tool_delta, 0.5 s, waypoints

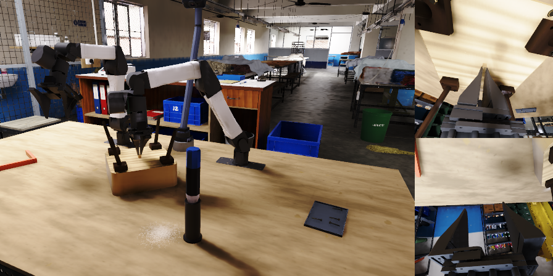R -544 247 1023, -3 83 -56, 100 -1 -6, 74. L -237 359 959, 6 98 -17, 92 1 40, 7. Camera 1220, 0 30 95, 100 -2 0

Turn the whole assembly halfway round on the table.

R500500500500500500500 L499498500506501527493
